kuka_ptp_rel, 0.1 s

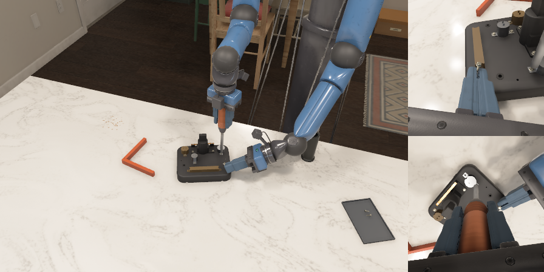R joints -34 17 83 0 -100 20, 460 44 940, 1 0 -100, -25 97 0, 32. L joints 7 -2 57 91 -40 47, 498 118 809, 70 -57 -43, -70 -65 -29, 2. Torso joints 816. Base. Camera 1082 658 1674, -49 -55 -68, -75 66 0

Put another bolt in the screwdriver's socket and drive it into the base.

R: PTP_REL {A1 -0.04, A2 0.10, A3 0.52, A4 0.00, A5 -0.61, A6 0.04}
R: GRIP(0.0)
L: PTP_REL {A1 -0.01, A2 -0.30, A3 0.80, A4 -0.59, A5 0.01, A6 0.77}
L: GRIP(0.3)
